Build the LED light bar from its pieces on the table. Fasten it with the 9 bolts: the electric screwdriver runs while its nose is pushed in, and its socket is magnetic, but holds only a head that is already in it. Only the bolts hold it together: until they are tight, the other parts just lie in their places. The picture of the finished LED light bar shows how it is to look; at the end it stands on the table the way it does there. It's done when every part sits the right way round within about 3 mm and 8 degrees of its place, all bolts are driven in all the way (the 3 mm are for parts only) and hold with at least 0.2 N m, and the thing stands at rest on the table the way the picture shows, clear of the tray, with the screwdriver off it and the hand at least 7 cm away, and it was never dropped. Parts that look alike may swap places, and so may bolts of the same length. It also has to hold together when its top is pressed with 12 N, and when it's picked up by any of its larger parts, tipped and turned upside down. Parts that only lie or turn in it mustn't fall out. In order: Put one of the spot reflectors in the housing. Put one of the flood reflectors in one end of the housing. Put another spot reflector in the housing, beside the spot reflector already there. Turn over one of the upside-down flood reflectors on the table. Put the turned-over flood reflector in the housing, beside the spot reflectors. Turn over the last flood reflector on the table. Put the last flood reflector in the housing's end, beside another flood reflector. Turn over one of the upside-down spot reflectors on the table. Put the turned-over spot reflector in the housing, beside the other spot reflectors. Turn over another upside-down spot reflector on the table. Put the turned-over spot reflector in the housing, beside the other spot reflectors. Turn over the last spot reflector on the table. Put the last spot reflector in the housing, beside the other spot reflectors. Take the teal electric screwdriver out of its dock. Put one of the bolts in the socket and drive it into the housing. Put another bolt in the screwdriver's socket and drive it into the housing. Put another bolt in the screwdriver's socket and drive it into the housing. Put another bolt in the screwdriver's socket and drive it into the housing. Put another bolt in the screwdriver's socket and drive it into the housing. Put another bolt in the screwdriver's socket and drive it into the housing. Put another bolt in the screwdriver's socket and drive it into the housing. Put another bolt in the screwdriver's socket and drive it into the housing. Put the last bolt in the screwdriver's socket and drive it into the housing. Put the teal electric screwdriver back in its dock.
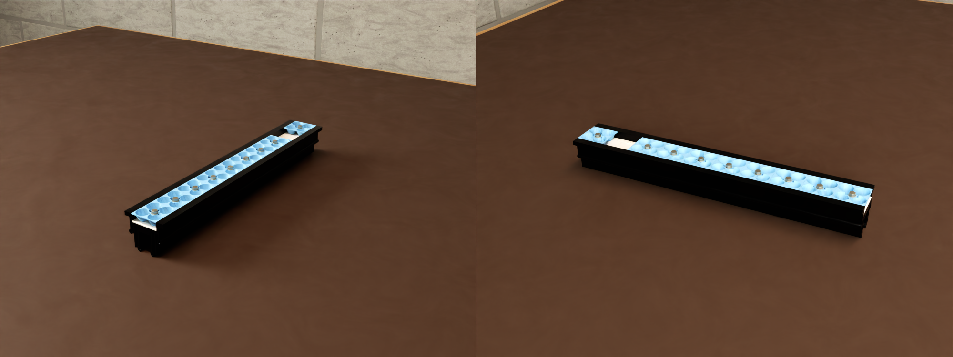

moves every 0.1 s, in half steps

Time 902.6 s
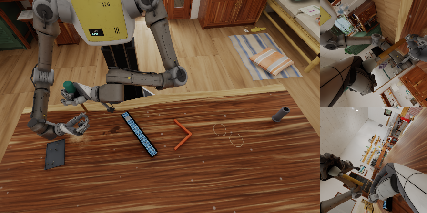C556 R405680356572475564567501426000t519546622i520557623m507548571r489545564e325676423 L394640346417503444556495417000t522437616i521460574m506461573r490464567e517660402

R503498503
hold
hold
R501498502 L501498504
Li501493487
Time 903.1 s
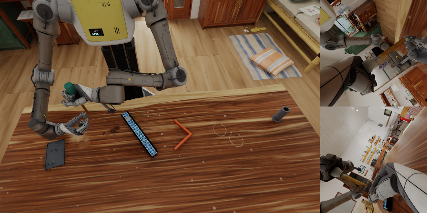C556 R405680356572475564567501426000t519546622i520557623m507548571r489545564e325676423 L394641346417504444556496417000t522437616i521460574m506461573r490464567e517661403

hold
Lm500490490
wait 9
Lm499489491
hold
hold
Lm500489491
hold
Li500493487
hold
hold
hold
hold
hold
hold
hold
hold
Ri500498500
hold
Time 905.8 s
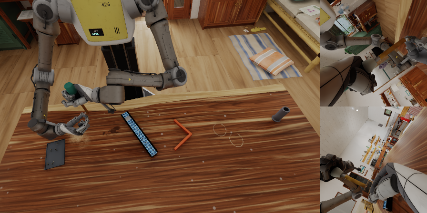C556 R405680356572475564567501426000t519546623i520557623m507548571r489545564e325676423 L394641346417504444556496417000t522437616i521460574m506461573r490464567e517661403

hold
hold
hold
hold
Ri500498499
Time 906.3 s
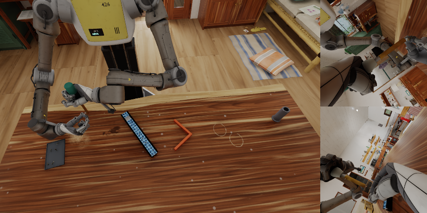C556 R405680356572475564567501426000t519545623i520557623m507548571r489545564e325676423 L394641346417504444556496417000t522437616i521460574m506461573r490464567e517661403

hold
hold
Lm501489491
hold
hold
Lm500489491
hold
hold
hold
hold
Li501493488
hold
Lm499489491
hold
hold
hold
hold
hold
hold
Lm500489491
hold
hold
hold
hold
Li500493487
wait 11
L499498504499506498500i501493487
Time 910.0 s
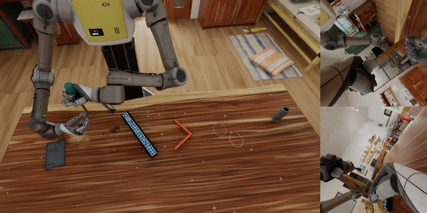C556 R405680356572475564567501426000t519545623i520557623m507548571r489545564e325676423 L394641346417504444556496417000t522437616i521460574m506461573r490464567e517661403

L496498508497512499500
R503496503 L493498511498522501500
R501494504 L490498514498532501500
R501494504 L488498514496538501500r499491493
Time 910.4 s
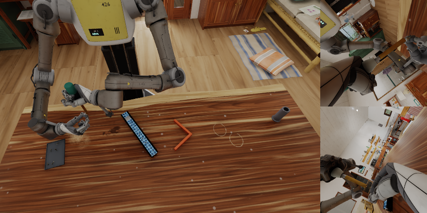C556 R405680356572475564567501426000t519545623i520557623m507548571r489545564e325676423 L392642349410502457543494410000t522437616i522460574m506461573r490464567e513659400

L486496517496538501500
R503496503 L490496516498530501500e471478469
L495496512497520499500
L500498506499510498500
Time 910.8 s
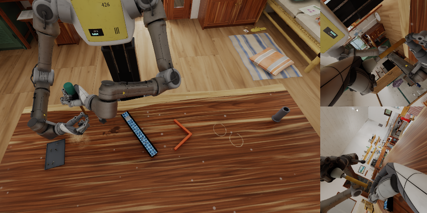C556 R405679356572475564567501426000t519545623i520557623m507548571r489545564e325676423 L390642352403500477523492403000t522437616i522460574m506461573r490464567e508656394

L501496504m501490491
R501498502
hold
L501498504499500498500r499491492
hold
Lm500490490
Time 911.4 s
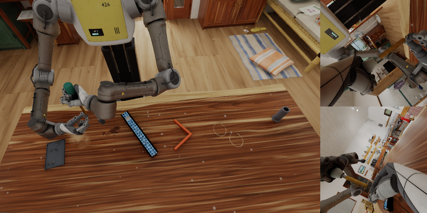C556 R405679356572475564567501426000t519545623i520557623m507548571r489545564e325676423 L390642353402500478521492403000t522437616i522460574m506461573r490464567e507655394

Li500493487
hold
hold
Lm499489491
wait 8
Lm500489491r499492492
hold
hold
hold
hold
hold
Lm501489491
hold
hold
Lr500491492
hold
hold
hold
Lm499490491
hold
hold
hold
hold
hold
Li501493487
hold
hold
hold
hold
Lr499492492
hold
hold
Lm500489491
hold
hold
hold
hold
hold
hold
hold
Li500493487
hold
hold
hold
R501496502
R501492502
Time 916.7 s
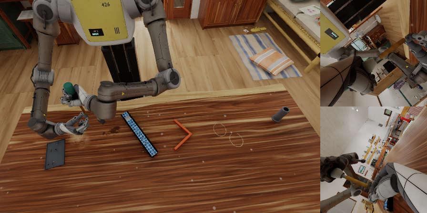C556 R405679356572475564567501426000t519545623i520557623m507548571r489545564e325676423 L390642353402500478521492403000t522437616i521460574m506461573r490464567e507655394

R499490503
R501492502
R501492502
hold
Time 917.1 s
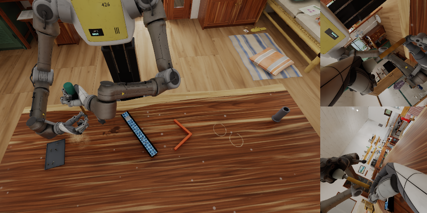C556 R405678356572475565567501426000t519545623i520557623m507548571r489545564e324675423 L390642353402500478521492403000t522437616i521460574m506461573r490464567e507655394

R503496501
R503496501500498500500 Lm501490491
R503494501500496500500
R503494501500496500500
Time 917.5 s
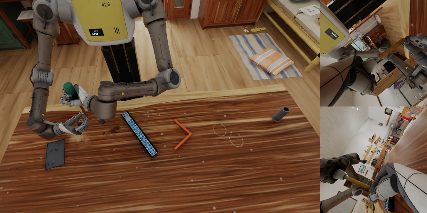C556 R405677356571475566568501427000t519545623i520557623m507548571r489545564e325675422 L390642353402500478521492403000t522437616i521460574m506461573r490464567e507655394

R503496501500500500500
R501496502500508500500
R499496504500510500500 Lm500489491
hold
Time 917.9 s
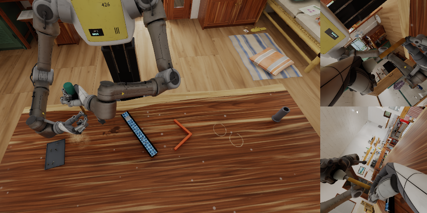C556 R405677356573475563565501424000t519545623i520557623m507548571r489545564e324675424 L390642353402500479521492403000t522437616i521460574m506461573r490464567e507655394

hold
R503498501500498500500
R503496501500496500500
Lm499490491
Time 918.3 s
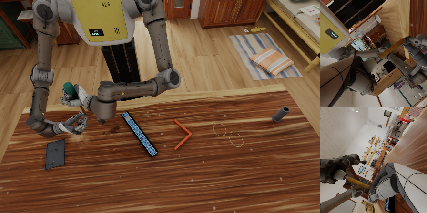C556 R405677356573475564566501425000t519545623i519557623m507548571r489545564e324675424 L390642353402500478521492403000t522437616i521460574m506461573r490464567e507655394

R501500504
R501506502
R503512501
R503514501
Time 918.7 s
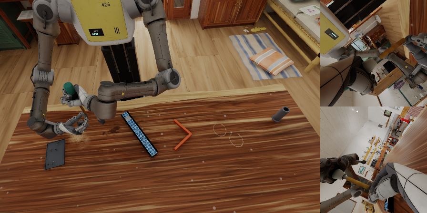C556 R405679356573475564566501425000t519545623i519557623m507548571r489545564e325676424 L390642353402500478522492403000t522437616i521460574m506461573r490464567e507655394

R501514502
hold
Rt500503499i501496499
R503498501
hold
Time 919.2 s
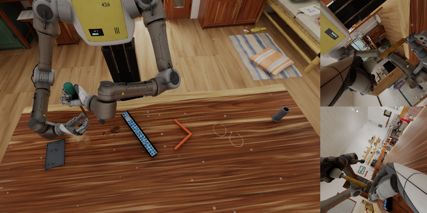C556 R405680356573475564566501425000t519547622i520556624m507548571r489545564e326676423 L390642353402500478521492403000t522437616i521460574m506461573r490464567e507655394

hold
Rt500503499 Lm500489491
Rm500500501r500500501
hold
Rm500499502 Li501493487
Rr500500501
hold
hold
Rm500500501
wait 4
Rr500500501
hold
Lm501489491
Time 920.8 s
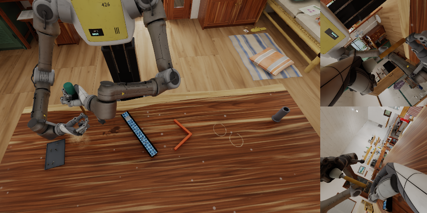C556 R405680356573475564566501425000t519547622i520556624m507547574r489545566e326676423 L390642353402500478521492403000t522437616i522460574m506461573r490464567e507655394

hold
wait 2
Li500493487
Lm500489491
Lr499491492
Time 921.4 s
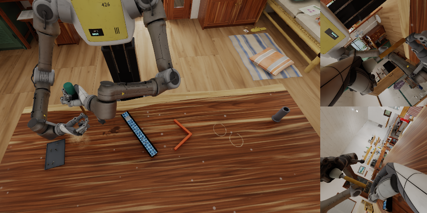C556 R405680356573475564566501425000t519547622i520556624m507547574r489545566e326676423 L390642353402500478521492403000t522437616i521460574m506461573r490464567e507655394

hold
Lm499489491
hold
hold
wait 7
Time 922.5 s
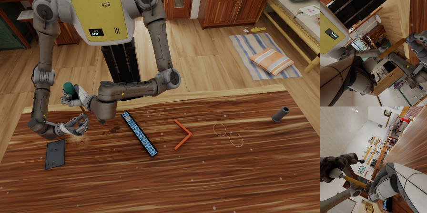C556 R405680356573475564566501425000t519547622i520556624m507547574r489545566e326676423 L390642353402500478521492403000t522437616i521460574m506461573r490464567e507655394

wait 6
Lm500490491
hold
hold
hold
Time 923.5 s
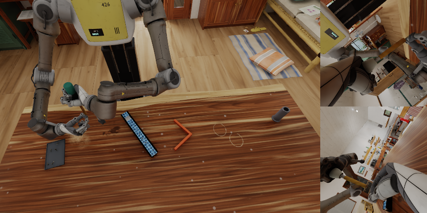C556 R405680356573475564566501425000t519547622i520556624m507547574r489545566e326676423 L390642353402500478521492403000t522437616i521460574m506461573r490464567e507655394

hold
hold
hold
Lm501489491
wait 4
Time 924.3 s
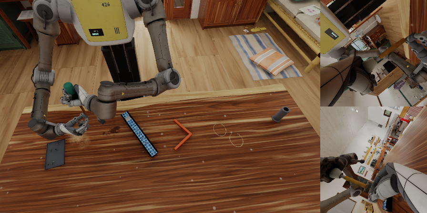C556 R405680356573475564566501425000t519547622i520556624m507547574r489545566e326676423 L390642353402500478521492403000t522437616i521460574m506461573r490464567e507655394

hold
Lm500490491
hold
hold
Lm499489491
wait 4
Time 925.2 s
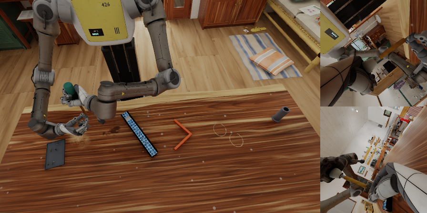C556 R405680356573475564566501425000t519547622i520556624m507547574r489545566e326676423 L390642353402500478521492403000t522437616i521460574m506461573r490464567e507655394

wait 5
Lr499491493
hold
hold
Lm500490490
Li501493487
hold
Lr500491492
hold
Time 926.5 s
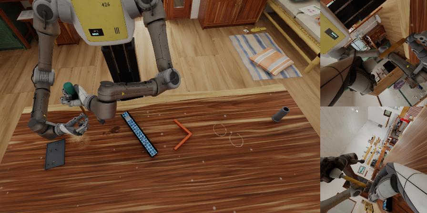C556 R405680356573475564566501425000t519547622i520556624m507547574r489545566e326676423 L390642353402500478521492403000t522437616i522460574m506461573r490464567e507655394

Lm501489491
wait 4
Lm500489491
hold
L506494500
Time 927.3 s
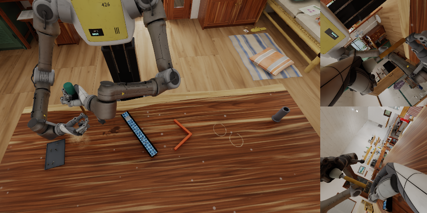C556 R405680356573475564566501425000t519547622i520556624m507547574r489545566e326676423 L390642353402500478521492403000t522437616i522460574m506461573r490464567e507655394

L513490494503498497500m499490491r499492492
L527486485505496496500
L550486474507490496500
R501500502 L571490465505486496500
